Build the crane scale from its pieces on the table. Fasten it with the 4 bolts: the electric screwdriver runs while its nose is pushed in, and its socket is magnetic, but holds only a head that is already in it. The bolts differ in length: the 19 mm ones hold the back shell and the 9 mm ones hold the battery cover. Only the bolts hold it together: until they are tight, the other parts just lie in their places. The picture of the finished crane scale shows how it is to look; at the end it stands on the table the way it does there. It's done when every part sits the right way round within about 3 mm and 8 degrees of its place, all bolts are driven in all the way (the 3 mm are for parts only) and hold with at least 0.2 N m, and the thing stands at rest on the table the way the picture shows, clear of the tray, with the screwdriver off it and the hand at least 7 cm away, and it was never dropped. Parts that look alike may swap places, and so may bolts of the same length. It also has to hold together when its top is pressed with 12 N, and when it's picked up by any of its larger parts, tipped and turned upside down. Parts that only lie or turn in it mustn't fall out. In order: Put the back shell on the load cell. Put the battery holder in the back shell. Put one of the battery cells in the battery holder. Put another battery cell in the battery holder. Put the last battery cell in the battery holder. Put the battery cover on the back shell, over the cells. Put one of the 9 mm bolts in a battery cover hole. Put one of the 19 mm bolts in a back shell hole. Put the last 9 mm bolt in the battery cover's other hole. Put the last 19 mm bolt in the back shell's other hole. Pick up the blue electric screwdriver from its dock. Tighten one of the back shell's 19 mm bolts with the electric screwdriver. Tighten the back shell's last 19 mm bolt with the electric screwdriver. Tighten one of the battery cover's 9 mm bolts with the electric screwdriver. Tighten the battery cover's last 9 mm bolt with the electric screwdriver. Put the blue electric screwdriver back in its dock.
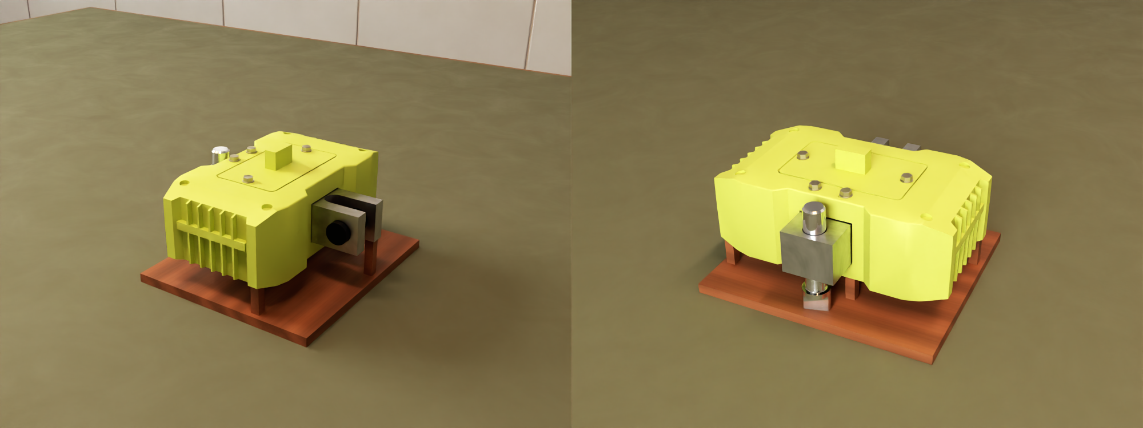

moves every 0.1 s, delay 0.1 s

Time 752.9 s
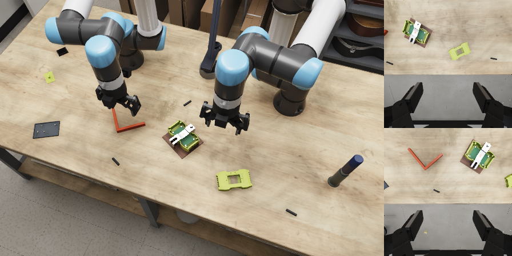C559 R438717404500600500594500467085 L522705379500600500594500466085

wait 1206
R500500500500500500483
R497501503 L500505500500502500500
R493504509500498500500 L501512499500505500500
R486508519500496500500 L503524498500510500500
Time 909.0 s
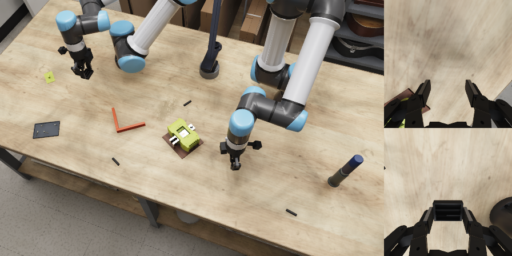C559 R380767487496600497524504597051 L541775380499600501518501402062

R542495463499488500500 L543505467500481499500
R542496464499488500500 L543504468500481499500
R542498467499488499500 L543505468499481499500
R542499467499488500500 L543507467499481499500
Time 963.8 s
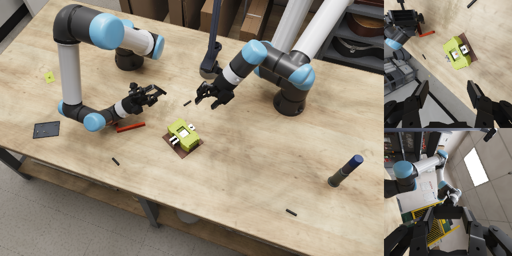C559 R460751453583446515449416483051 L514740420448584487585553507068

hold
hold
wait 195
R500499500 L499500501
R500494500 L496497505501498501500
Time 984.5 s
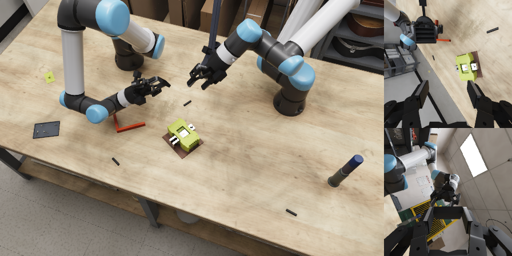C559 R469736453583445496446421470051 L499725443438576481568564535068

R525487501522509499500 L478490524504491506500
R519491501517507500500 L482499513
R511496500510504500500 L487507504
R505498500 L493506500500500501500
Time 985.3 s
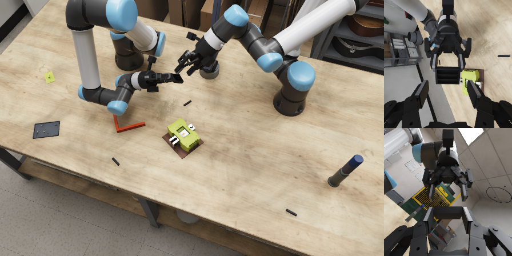C559 R479731453581449470441433455051 L489723452435572478559567545068

hold
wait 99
L499501500500500500492
L497503499
L495506497
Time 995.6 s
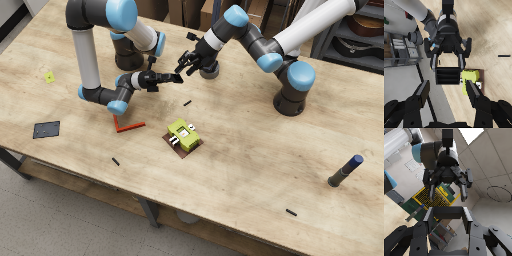C559 R479731453581449470441433455051 L489724451435572478559567545061

L492508496
L491509497
L493508498
L496505498
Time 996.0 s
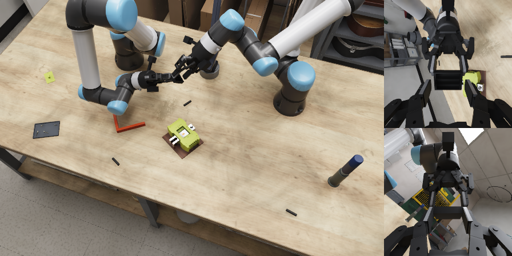C559 R479731453581449470441433455051 L485727450435572478559567545060

hold
L499501500500500500484
hold
L500500500
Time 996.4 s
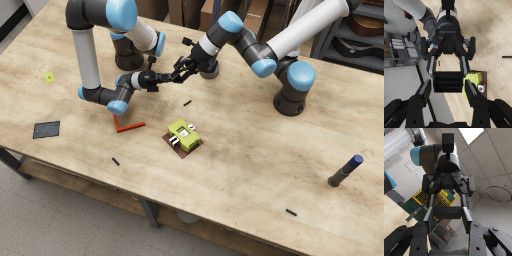C559 R479731453581449470441433455051 L485728450435572478559567545051

hold
hold
hold
L500500500500500500490
hold
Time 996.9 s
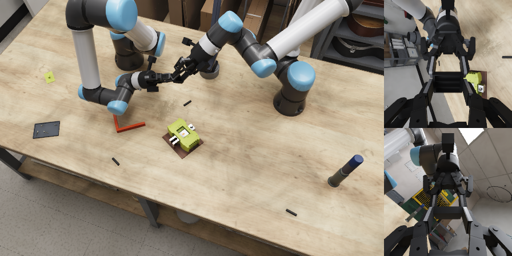C559 R479731453581449470441433455051 L485728450435572478559567545050

hold
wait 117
R500500500500500500514 L501498500
R500500500500500500512 L505494502
R499501500 L508492502500501500500
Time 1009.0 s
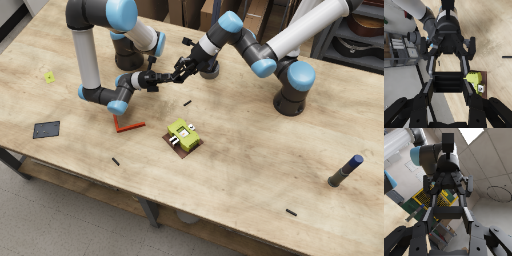C559 R479731453581449470441433455064 L485728450435572478559567545050

R494505502 L507497499499505497500
R487509504 L504505495499510494500
R480512507499497499500 L501515489498516490500
R477514505497493499500 L499522484497521487500
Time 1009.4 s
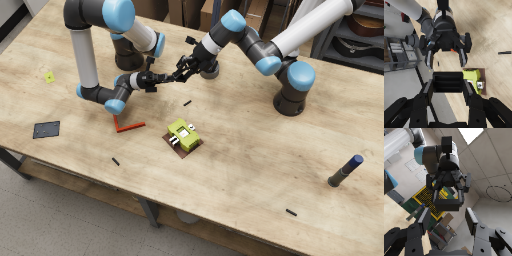C559 R475734455580449470441433455063 L488728449437576483567564537050

R478514495495487500500 L499526481496523486500
R479513484493481500500 L499528480496524485500
R479514478492476502500 L499528481496524485500
R478516476492474505500 L499529481496525485500
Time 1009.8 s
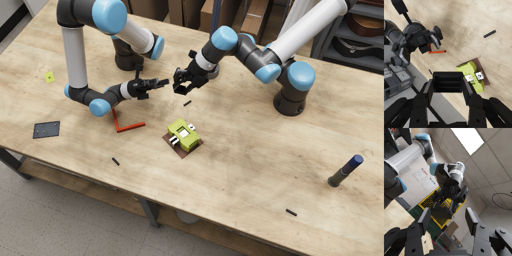C559 R465740451584447492451430448063 L487739441452588498587548506050

R479516476493474508500 L500529480496525485500
R480515477494475511500 L501529481496525485500
R481515478494476514500 L502528482495524485500
R481515478495477517500 L501528482495524485500
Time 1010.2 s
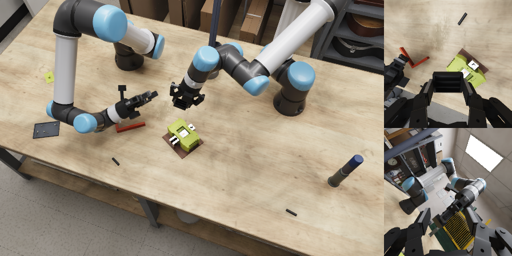C559 R456747441586460531483420443063 L487752432474596507591527469050

R481515479495480520500 L500528482495524485500
R481515479495483522500 L500528482495524485500
R481516479495485524500 L500528483495524485500
R481516479494487525500 L500527486496520487500
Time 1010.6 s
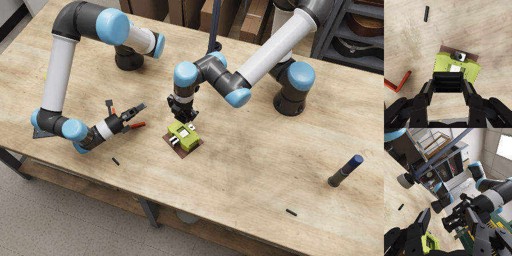C559 R447754431581489557524417449063 L487765424498600505577504436050

R482516479494489526500 L501527490497513492500
R484515480494491527500 L501525494498506497500
R484515481493494528500 L500521497
R483515480491498529500 L500516500500500500500
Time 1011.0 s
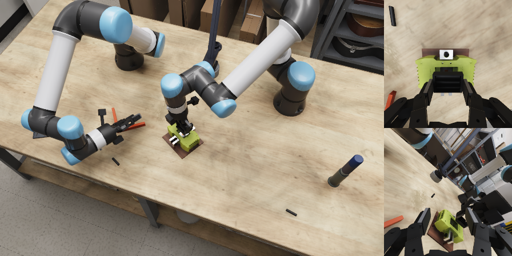C559 R439760423569524568561431462063 L487776420510600501565494424050

R484515480491500529500
R485515481491502528500 L500502500
R485516481490504528500
R484516481488507527500 L500500500
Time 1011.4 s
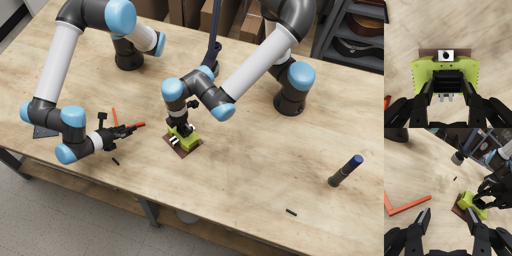C559 R432767414553557562584457467063 L487779420510600501565495424050

R484515482487509526500
R485515483487510525500
R486514482486512524500
R486514482485513523500
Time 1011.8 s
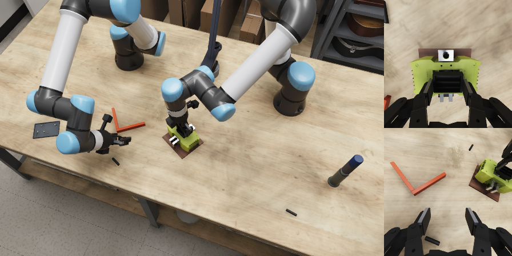C559 R425774406535583545590484460063 L487779420510600501565495424050

R486513482484515521500
R487513483483516520500
R487513484482517518500
R488515486483516516500
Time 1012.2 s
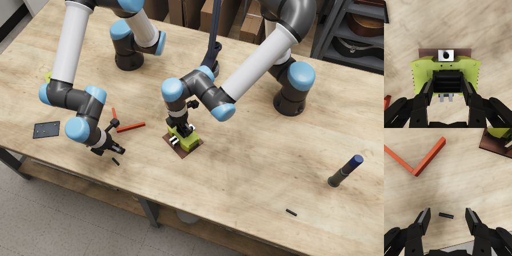C559 R418780399515597519581499441063 L487779420510600501565495424050

R490519488486513512500
R492522491490508508500
R495521495495504505500
R498516497498501502500
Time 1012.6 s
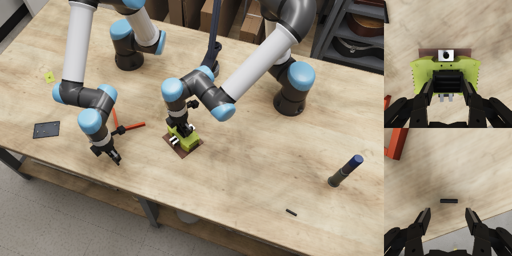C559 R414788394501600501570500429063 L487779420510600501565495424050

R500508499
hold
hold
hold
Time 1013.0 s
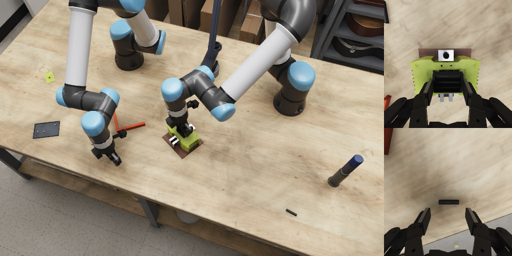C559 R414791394500600500570500428063 L487779420510600501565495424050

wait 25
L500501501
L500502502500500501500
L500503501
L500503500
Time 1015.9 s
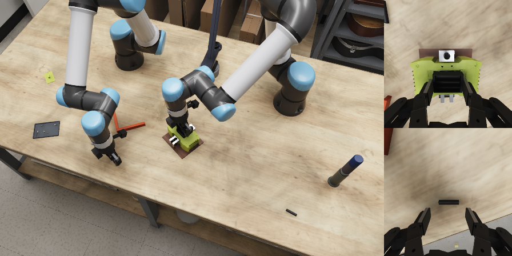C559 R414791394500600500570500429063 L487780421509600501565495424050

L499502500
L498501500
L498502500
hold
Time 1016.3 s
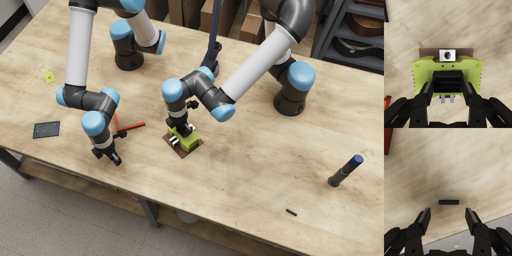C559 R414791394500600500570500429063 L487781421509600501565495424050

L500503500
L500503500
L501504500499500504500
L502504501499500509500
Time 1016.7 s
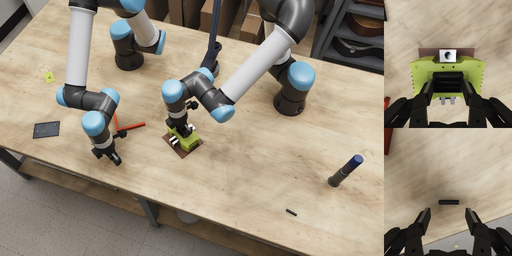C559 R414791394500600500570500429063 L487782421507600501565496424050

L502503501499500508500
hold
hold
R500500500
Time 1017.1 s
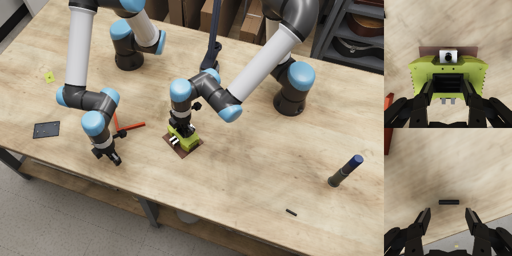C559 R414791394500600500570500429063 L487782421500600500565500424050

hold
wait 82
R500502500500500500491
R501507500
R501512500
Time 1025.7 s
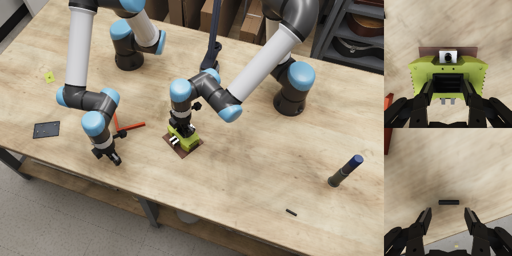C559 R414793394500600500570500429054 L487782421500600500565500424050

R501514499
R500512499
R500506500
R500502500500500500483
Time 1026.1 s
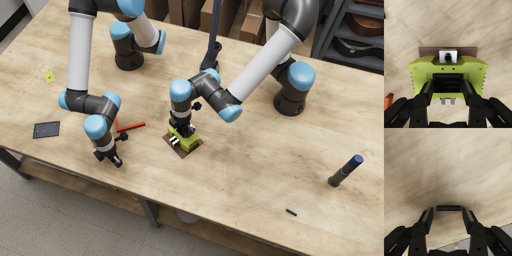C559 R414797393500600500570500429054 L487782421500600500565500424050

hold
hold
hold
hold
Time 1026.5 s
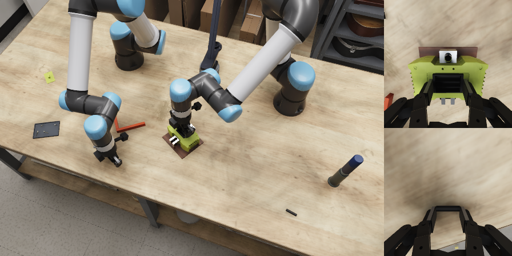C559 R414797393500600500570500429042 L487782421500600500565500424050

R500500500500500500493
hold
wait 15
R500497500 L500501500500500500514
R500490500 L500501500500500500506
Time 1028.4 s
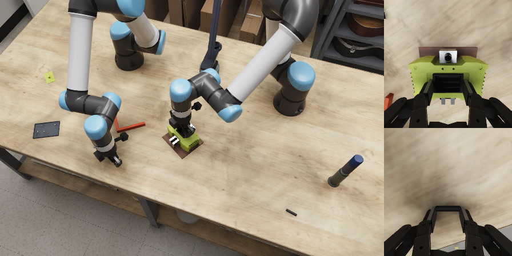C559 R414797393500600500570500429042 L487782421500600500565500424051

R501480500 L500497500
R502470501 L500490500
R510469505500501500500 L500482498500500500505
R524476511501501501500 L502475497500499500500
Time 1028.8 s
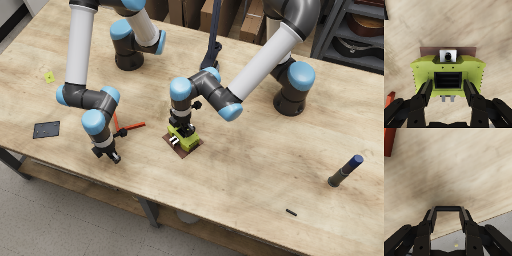C559 R416786394500600499569499428042 L488778421500600500565500424057

R536483515501501501500 L510477492500498500500
R544485517501501501500 L522486484500497500500
R546487518501501500500 L533495476501497500500
R547487518501501500500 L540498470500497500500
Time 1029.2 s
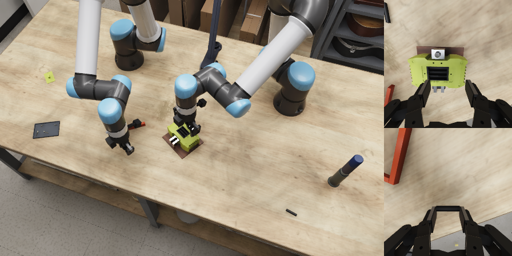C559 R434779401499600501568501427042 L496772414499600500568501427062

R546489519501501500500 L542499468500497500500
R547490519501501500500 L542499467500497499500
R547491519501501500500 L543500466500496499500
R547493517501501500500 L543501467500496499500
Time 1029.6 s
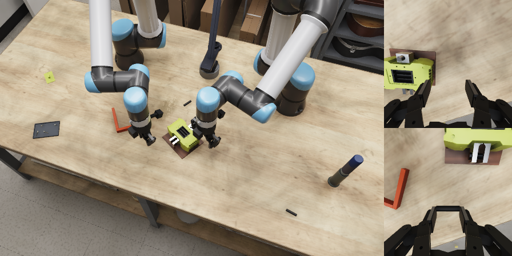C559 R455774409498600502567503426042 L515771400499600500572501430062

R548495517501501500500 L543501467500497499500
R549496519501501500500 L543501467499497499500
R548496519501501500500 L543501466499496499500
R546496518501501500500 L542502467500496499500
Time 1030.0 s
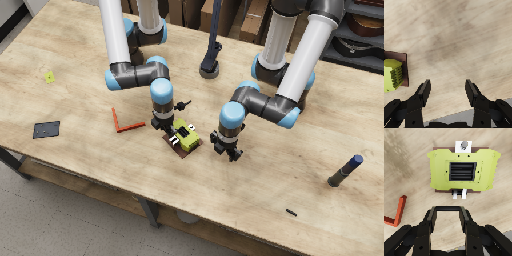C559 R476772417497600503566504425042 L533772385499600500575501434062

R539502516 L542504467500496499500
R528512511 L542506467499497499500
R516518506 L543507467499497499500
R506517503 L542508466500496499500
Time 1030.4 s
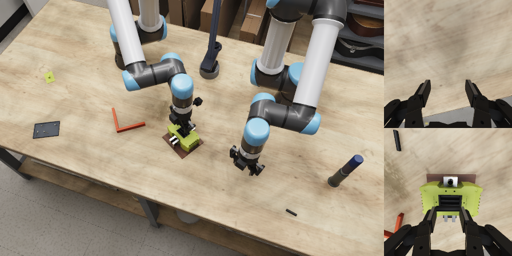C559 R489776422497600504566505425042 L552774371499600500579501438062

R501512501500501500500 L541508466500496499500
L542509466499497499500
R500501500500500500500 L542510468499497500500
L543512468499496500500
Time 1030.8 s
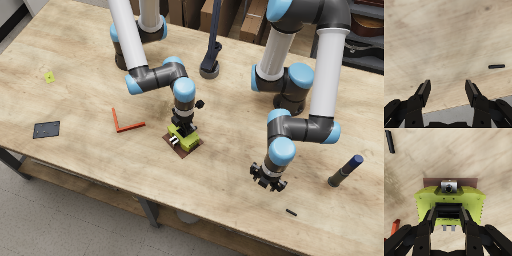C559 R489779423497600504565505424042 L570778356499600500582501442062

L543512469500496499500
L543511468500497499500
L538512471499497499500
L531518476499497499500
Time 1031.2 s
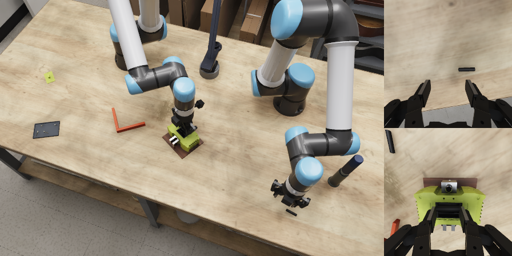C559 R489779423497600504565505424042 L588783343499600501585501447062

L521520483
L511519492
L503513498
L500507500
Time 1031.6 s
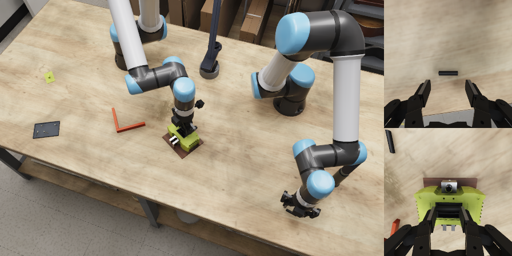C559 R489779423497600504565505424042 L594791338500600500585500448062

hold
hold
L500500500
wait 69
R500502499500500499500
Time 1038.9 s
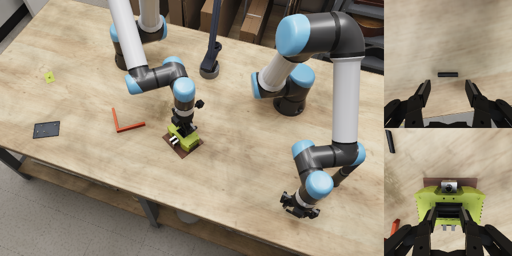C559 R489779423497600504565505424042 L594791338500600500585500448062

R500503499
R500504500
R501503499
R501503499
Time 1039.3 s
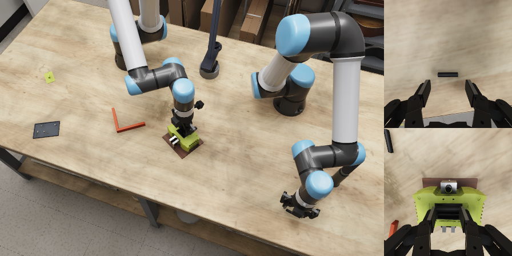C559 R489781422498600504565504424042 L594791338500600500585500448062

R501502499
hold
R500502500
hold
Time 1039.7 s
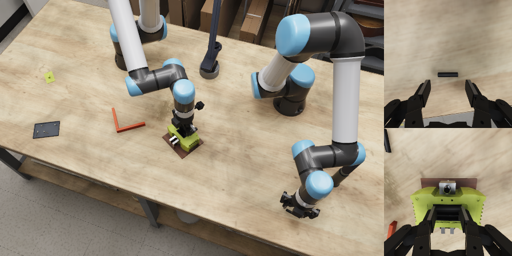C559 R489782422498600504565504424042 L594791338500600500585500448062

R500502500499500499500
R500502501497500498500
R500501501496500498500
hold
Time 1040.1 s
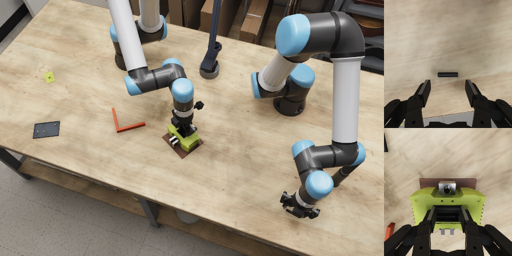C559 R489782422500600500565500424042 L594791338500600500585500448062

hold
hold
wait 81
L500502501500500500491
L501508502
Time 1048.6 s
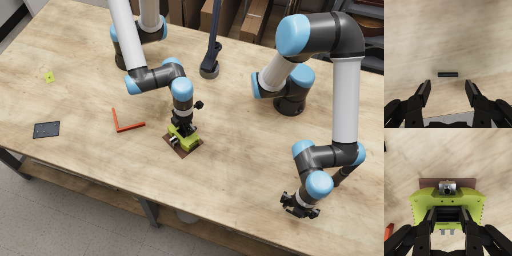C559 R489782422500600500565500424042 L594791338500600500585500448062

L501513502
L501514501
L500511501
L500506500
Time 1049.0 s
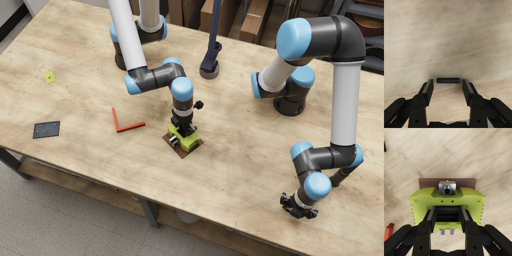C559 R489782422500600500565500424042 L594797339500600500585500448053

L500502500500500500484
hold
hold
hold
